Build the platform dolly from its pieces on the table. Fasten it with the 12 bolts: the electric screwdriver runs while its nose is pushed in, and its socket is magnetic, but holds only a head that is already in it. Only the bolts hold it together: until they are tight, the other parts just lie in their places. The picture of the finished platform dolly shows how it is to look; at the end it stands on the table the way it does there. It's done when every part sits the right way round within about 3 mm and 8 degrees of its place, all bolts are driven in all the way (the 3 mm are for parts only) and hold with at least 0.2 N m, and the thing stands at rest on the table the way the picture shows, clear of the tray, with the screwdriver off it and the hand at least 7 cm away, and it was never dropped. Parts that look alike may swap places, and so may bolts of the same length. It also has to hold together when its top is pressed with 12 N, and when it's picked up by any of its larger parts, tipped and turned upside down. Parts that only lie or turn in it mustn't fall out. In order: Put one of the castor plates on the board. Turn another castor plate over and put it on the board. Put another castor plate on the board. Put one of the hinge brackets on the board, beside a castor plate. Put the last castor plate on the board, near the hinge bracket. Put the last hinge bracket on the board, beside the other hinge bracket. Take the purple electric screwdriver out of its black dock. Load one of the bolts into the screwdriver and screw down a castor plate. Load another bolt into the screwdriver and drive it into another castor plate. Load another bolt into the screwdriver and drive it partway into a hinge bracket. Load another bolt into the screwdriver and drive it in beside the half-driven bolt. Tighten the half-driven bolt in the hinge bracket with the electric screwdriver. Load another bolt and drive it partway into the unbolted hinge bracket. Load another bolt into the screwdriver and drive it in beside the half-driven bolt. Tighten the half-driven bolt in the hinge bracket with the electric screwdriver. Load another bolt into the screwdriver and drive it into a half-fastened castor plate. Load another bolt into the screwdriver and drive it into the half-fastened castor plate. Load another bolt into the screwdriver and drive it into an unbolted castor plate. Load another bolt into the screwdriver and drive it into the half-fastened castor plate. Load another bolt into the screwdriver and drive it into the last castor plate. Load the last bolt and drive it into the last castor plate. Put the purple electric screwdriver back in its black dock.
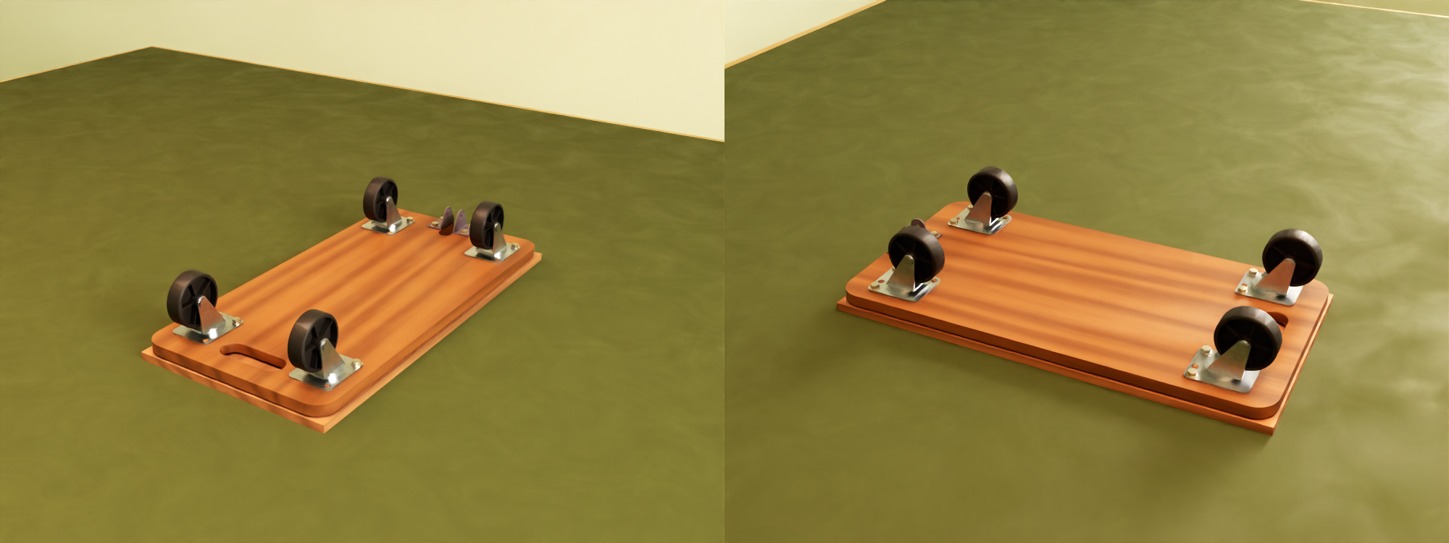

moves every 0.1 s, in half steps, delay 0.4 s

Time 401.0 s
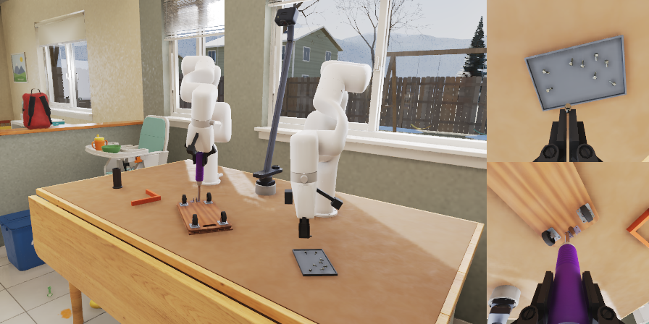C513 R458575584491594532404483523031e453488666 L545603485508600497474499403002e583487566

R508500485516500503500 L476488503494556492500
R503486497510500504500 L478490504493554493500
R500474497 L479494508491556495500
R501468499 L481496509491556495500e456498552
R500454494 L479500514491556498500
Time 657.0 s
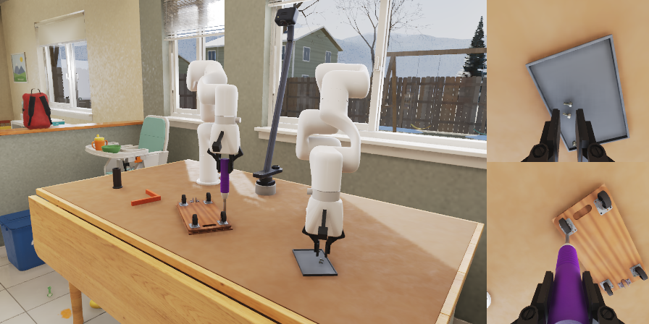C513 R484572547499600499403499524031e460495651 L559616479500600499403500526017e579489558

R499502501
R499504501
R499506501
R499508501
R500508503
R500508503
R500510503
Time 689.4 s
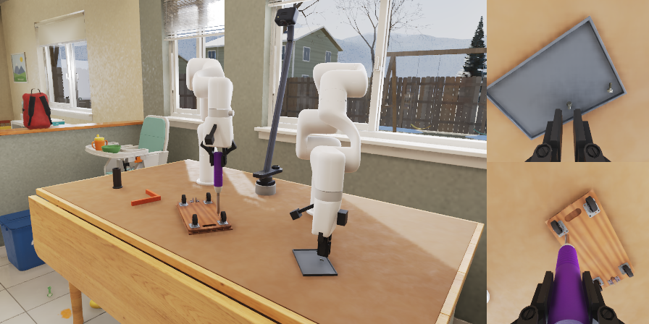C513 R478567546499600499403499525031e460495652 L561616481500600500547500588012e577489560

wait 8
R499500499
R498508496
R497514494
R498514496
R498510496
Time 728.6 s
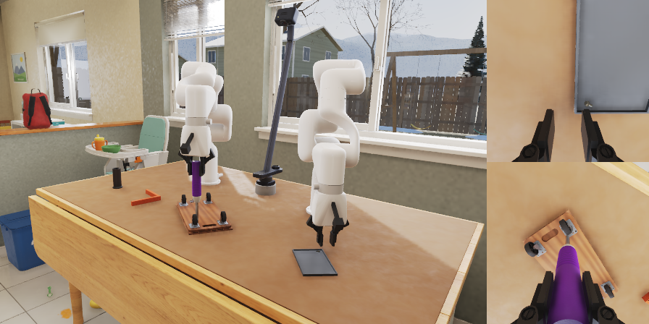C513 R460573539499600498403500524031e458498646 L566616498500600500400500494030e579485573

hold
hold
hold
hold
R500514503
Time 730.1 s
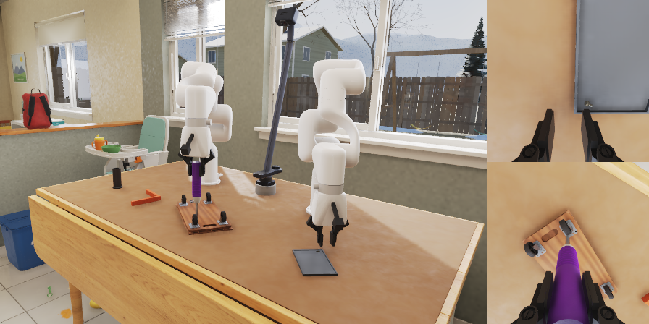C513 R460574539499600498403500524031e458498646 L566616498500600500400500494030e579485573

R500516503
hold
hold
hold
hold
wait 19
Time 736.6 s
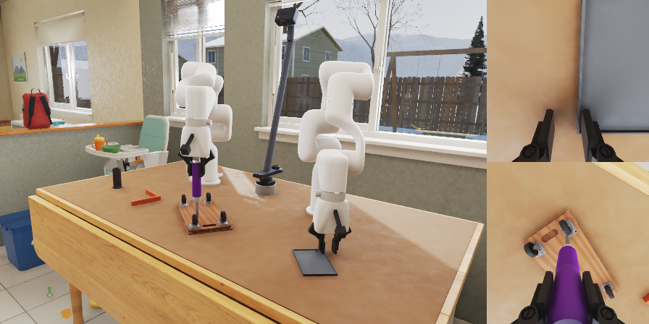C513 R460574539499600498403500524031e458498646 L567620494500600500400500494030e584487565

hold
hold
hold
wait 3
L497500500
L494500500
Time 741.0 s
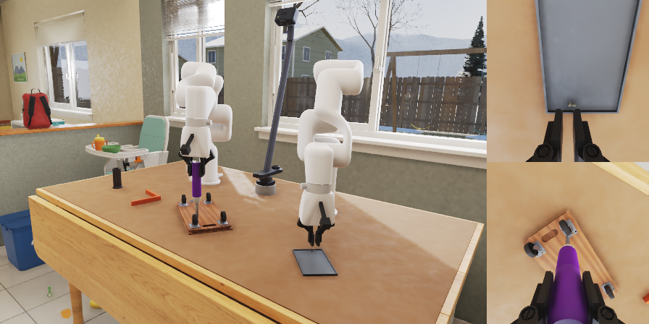C513 R460574539499600498403500524031e458498646 L557616497500600499400500494011e579485571

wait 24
L498504496500504500505
L495512485500514500500
L493518478500520500500
L493518480500516500500
L495516490500508500500
L497510494500504500500
L499506499
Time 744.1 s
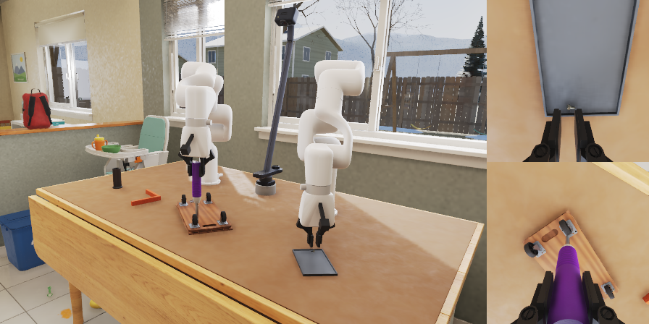C513 R460574539499600498403500524031e458498646 L556617495500600500400500500016e581487566

L500506500
L500506503
L499506501
Le510502495
hold
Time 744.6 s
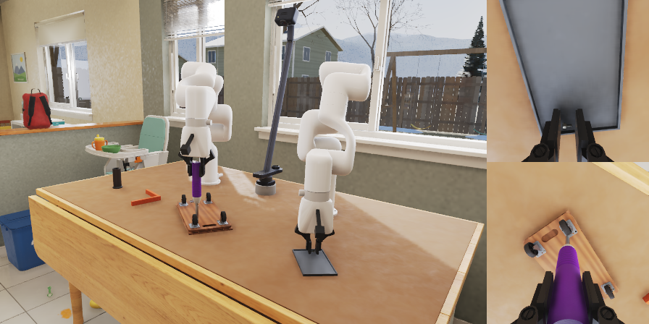C513 R460574539499600498403500524031e458498646 L556621492500600500400500507016e583488561

hold
hold
hold
hold
hold
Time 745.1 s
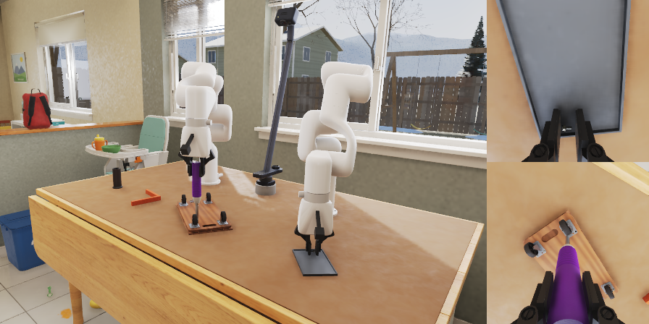C513 R460574539499600498403500524031e458498646 L555621493500600500400500507016e584488561

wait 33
L501502501500500500492
hold
hold
hold
hold
hold
hold
L500502500500500500506
hold
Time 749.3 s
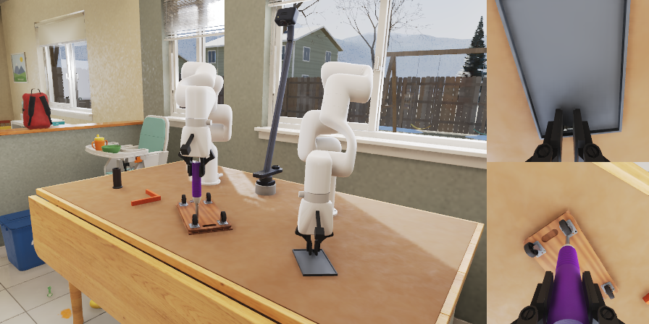C513 R460574539499600498403500524031e458498646 L555621493500600500400500507011e584488561

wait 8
L501492501
L500478503
L489474503500512500500
L478482507500526500500
L468490511500544500500
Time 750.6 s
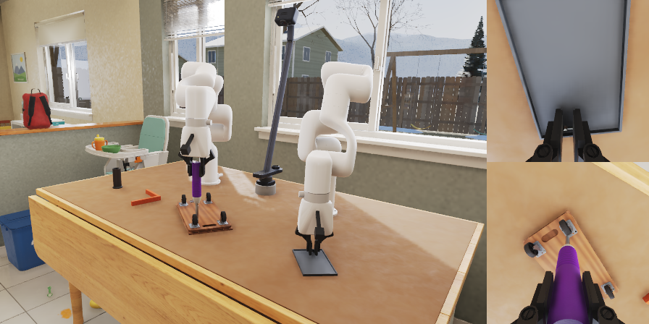C513 R460574539499600498403500524031e458498646 L556621493500600500400500506011e584488561

L458496519500556500500
L451498521500562500500
L451498521500564500500
L450498519500564500500
L449500521500566500500
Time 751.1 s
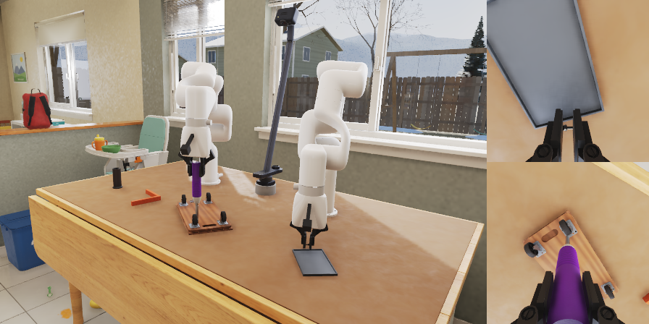C513 R460574539499600498403500524031e458498646 L549617496500600500407500536011e581486566

L449502521500564500500
L451504521501560501500
L458508519501550501500
L471512514500536500500
L485516508499520501500
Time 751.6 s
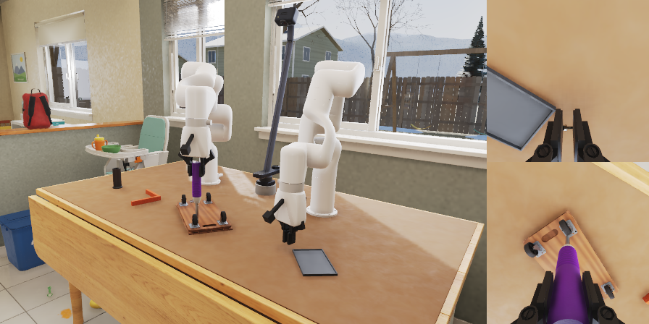C513 R460574539499600498403500524031e458498646 L535617501500600499445501584011e579487566

L494518503e512508475
L501516501
L500510500500500500500
L500508500
L500506500
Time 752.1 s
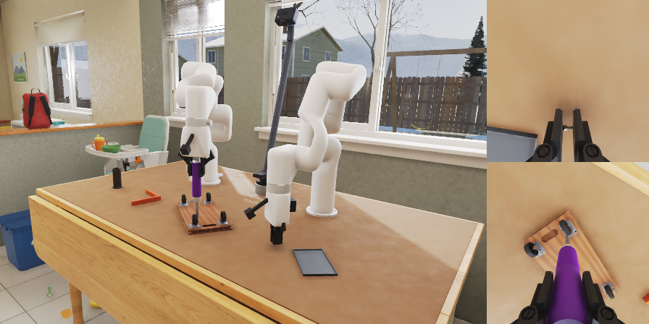C513 R460574539499600498403500524031e458498646 L528620505500600500472500596011e580488560

L500504500
L500506500
L501504501
L501504501
hold
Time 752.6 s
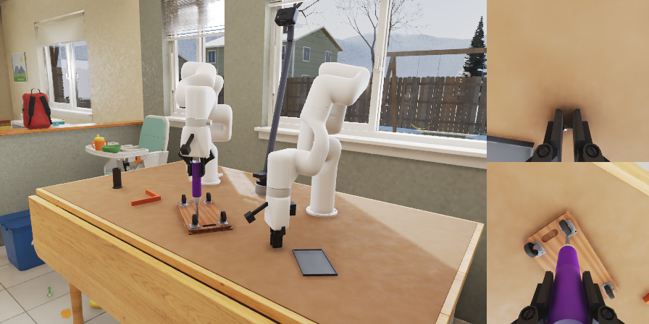C513 R460574539499600498403500524031e458498646 L528622505500600499472500596011e581489558

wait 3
L501502501
L501500501500500500514
L501500501500500500505
hold
hold
L500494500500500500487
L501486499500496500500
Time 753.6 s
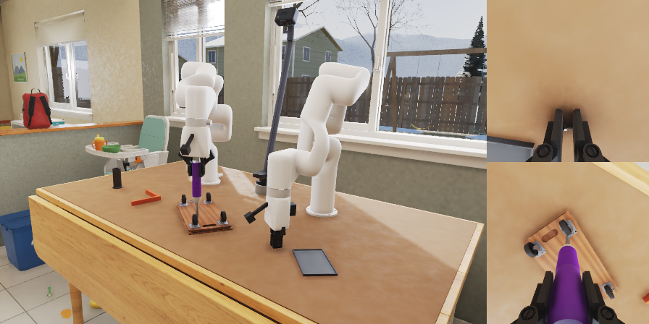C513 R460574539499600498403500524031e458498646 L528622505500600500472500596012e581489558

L500482500500486500500
L500490503500470500500
L500500500500500500500
hold
hold
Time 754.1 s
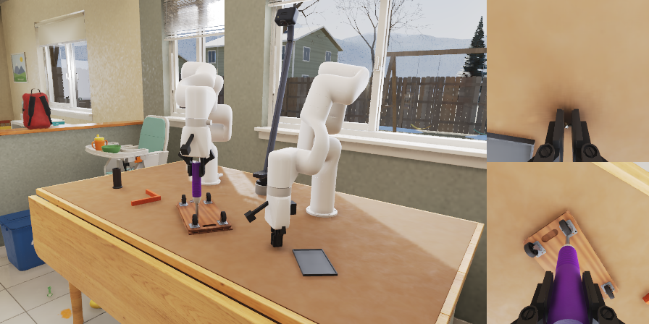C513 R460574539499600498403500524031e458498646 L529620505500600500469500595009e580488561

hold
hold
hold
hold
hold
hold
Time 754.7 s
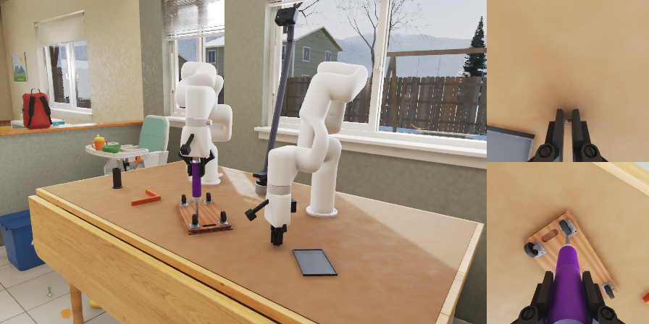C513 R460574539499600498403500524031e458498646 L529620505500600500467500594009e580488561

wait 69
L500500500500498500500
L500498500500488500500
L500496503500476500500
L500494506500460500500
L502494507500446500500
L503494506500438500500
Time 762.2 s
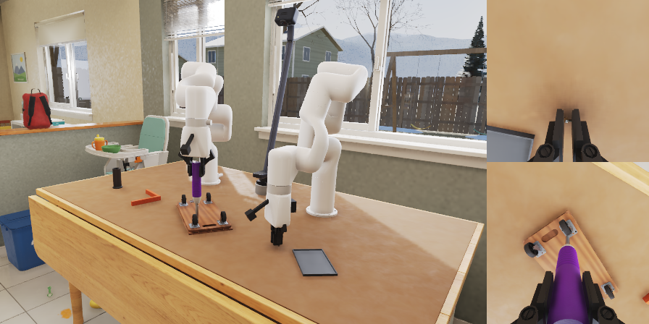C513 R460574539499600498403500524031e458498646 L529620505499600500466500594009e580488561

L503494506500436500500
L505494507500436500500
L502496510500434500500
L502498510500436500500
L502496507500436500500
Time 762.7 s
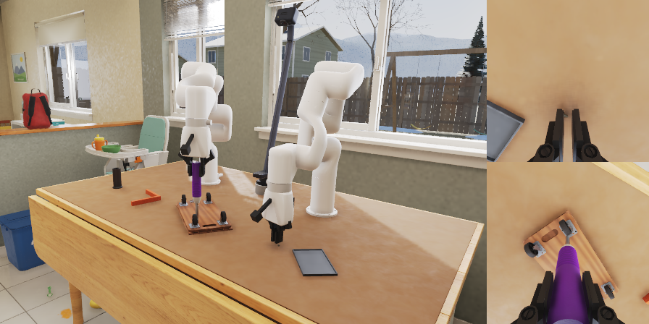C513 R460574539499600498403500524031e458498646 L529618506499600500428500569009e577487566

L503496506500438500500
L503496506501446499500
L502498504500460500500
L501500501500476500500
L501502501500488500500
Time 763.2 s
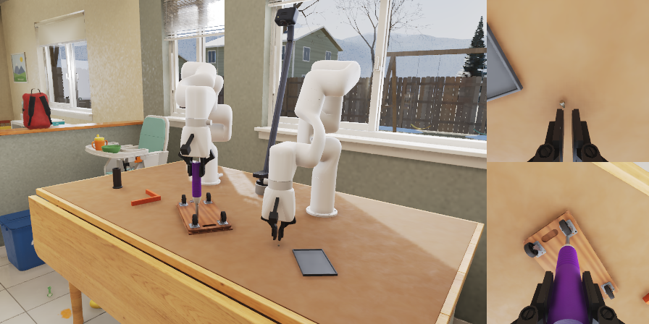C513 R460574539499600498403500524031e458498646 L530617508500600499401500515009e576486570

L500500500500496500500
hold
hold
hold
hold
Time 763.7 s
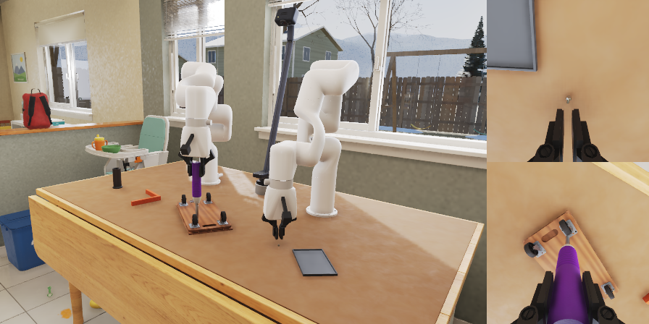C513 R460574539499600498403500524031e458498646 L530616509500600499401500487009e575486571

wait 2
L500502500
L500508500500508500500
L500516500500518500500
L501518501500518500500
L503516503500512500500
L500514503
L499510501500502500500
L500506500
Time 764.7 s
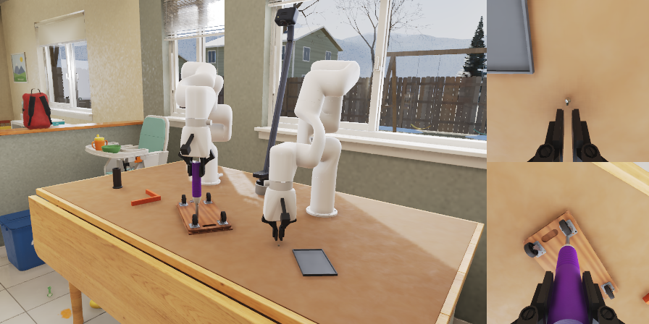C513 R460574539499600498403500524031e458498646 L530619509500600500400500496009e576486568

L501504499
L500504500
L499506499
hold
hold
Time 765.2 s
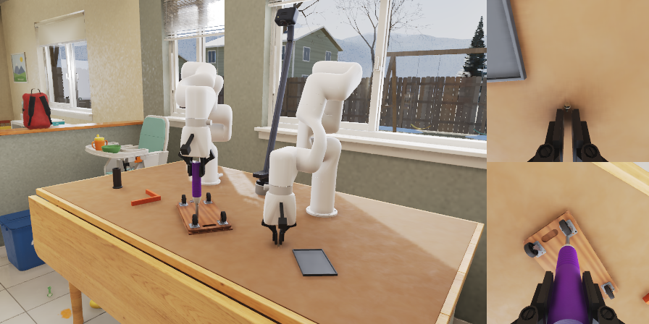C513 R460574539499600498403500524031e458498646 L530622509500600500400500500009e576487565

hold
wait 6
L500502500500500500495
hold
L500502500500500500492
hold
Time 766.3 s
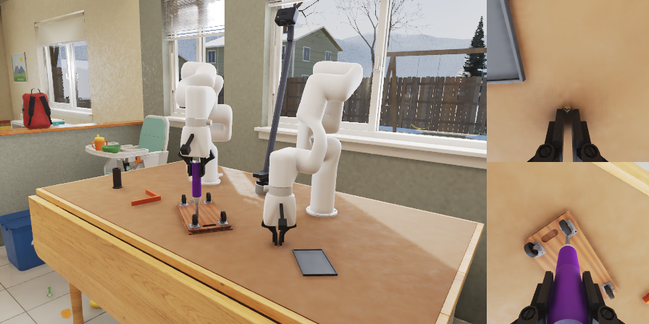C513 R460574539499600498403500524031e458498646 L530622509500600500400500500009e577487564

hold
hold
L501498501
L501494501
L500490500
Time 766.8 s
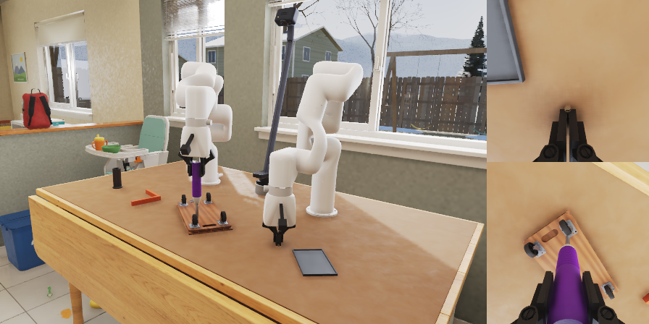C513 R460574539499600498403500524031e458498646 L530622509500600500400500500002e577487564

L500488500
L500490500
hold
hold
hold
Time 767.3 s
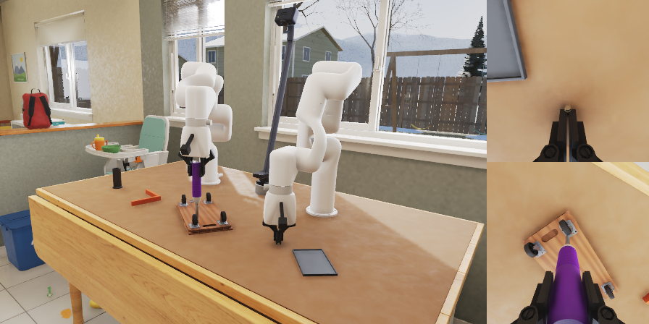C513 R460574539499600498403500524031e458498646 L530620510500600500400500500002e576487566

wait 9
L500498500
R493514505500500497500 L500490500
R483512506500500494500 L500478500
R468512509498500487500 L500468503
R455512511498500485500 L499462504499504499500
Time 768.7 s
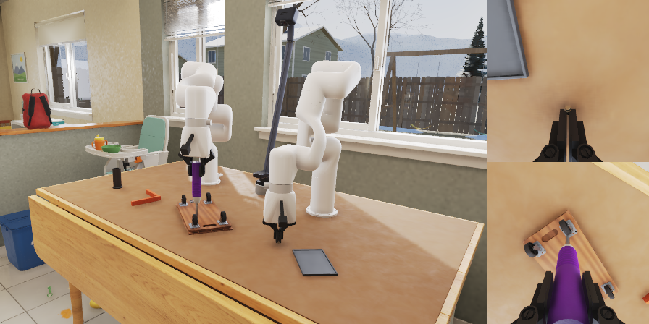C513 R460574539499600498403500524031e458498646 L530620510500600500400500500002e576486567

R450516514496502480500 L496464507496514499500
R450520517495502479500 L495468509493522502500e485498562
R451520515495502479500 L496474507490528502500
R454522512496500480500 L495478506489534503500
R454526512496500480500 L495484509489536503500
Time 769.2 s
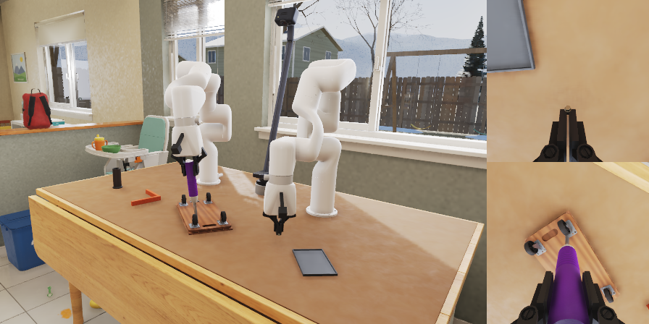C513 R452574540514599494404515523031e453496649 L530611510500600498400501504002e574485579

R455528513496500480500 L493482507489538503500
R458530513496502480500 L492486509489538503500
R467528510496502483500 L492490509487538505500
R483516506498500490500 L493494510489538506500
R496502504500500494500 L492494512489540509500
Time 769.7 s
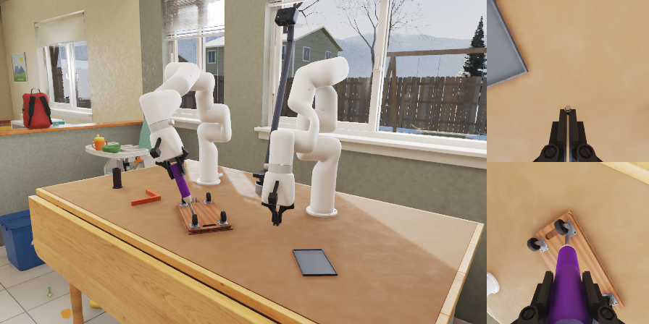C513 R440577543539591488411541521031e445496650 L528606513496599489406500535002e573485593

R504490504 L494498513489538509500
R506476503 L494498513489538509500
R497456503 L493498510492538509500
R490440502 L493498510493538510500
R494428500 L493498510493538510500
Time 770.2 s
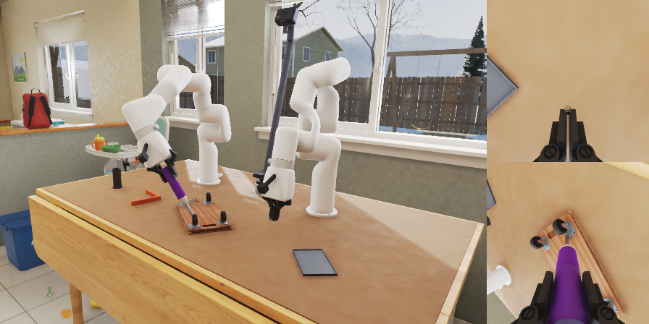C513 R436579545549586485417551521031e442496650 L526604516484597481425500566002e577485599

R514430499500500497500 L492500512493538510500
R549446493498500493500 L492498512495538512500
R582468488498500490500 L494500513496540513500e516498488
R600490485498498490500 L492502512496538513500
R598496481498500490500 L492504512496538513500
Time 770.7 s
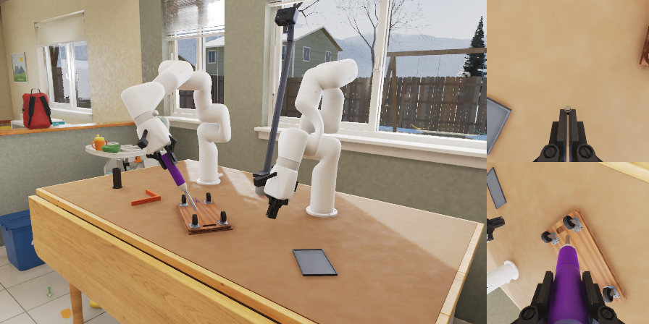C513 R436564545549586485417552521031e442494653 L524603519469593483454501589002e585485598

R592500476497500489500 L492506512498538514500
R595508476497500489500 L492508512499540513500
R580516481498500493500 L492512512499538513500
R566516484498500493500 L493512510501538511500
R546512491 L492508512501534511500
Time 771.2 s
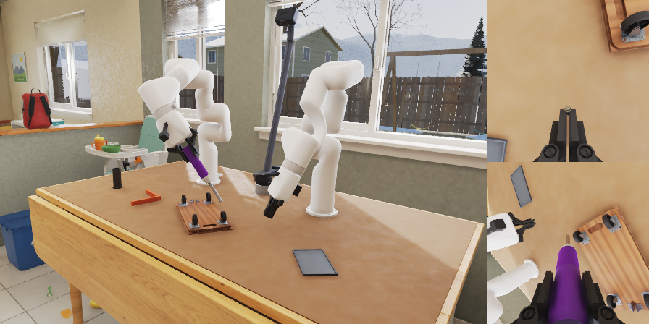C513 R461560540557581484422559520031e447493654 L522604522453588494488500599002e588485593

R528504493 L489502512502526510500
R520496493 L486494512503516506500
R518498495500500497500 L483484506500510503500
R514496496 L483482504
R508494497 L487486502501502501500
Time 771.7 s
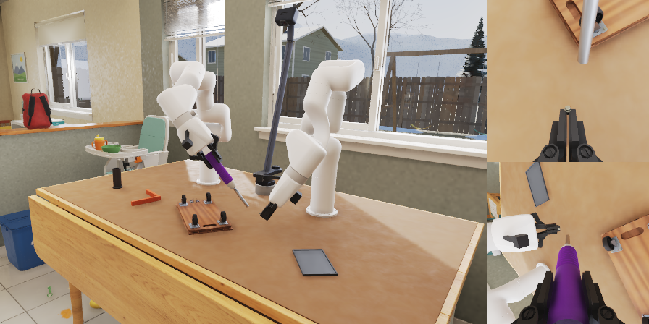C513 R477564536560578483425563519031e450495651 L520606525445583511520501598002e585484586

R507494498499500499500 L493492502
hold
L501498501
hold
hold
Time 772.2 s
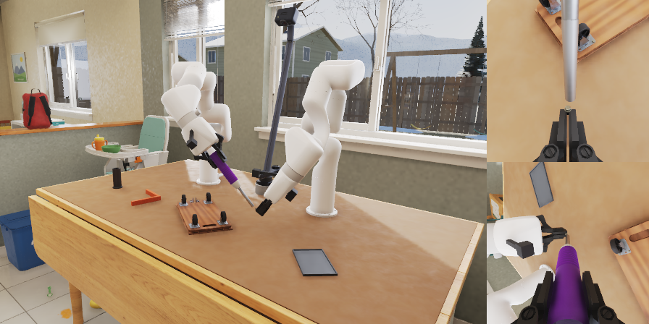C513 R481563535561577483425563519031e450495651 L516603526444582514525500597002e586484587

L500502500
hold
hold
L500498500
hold
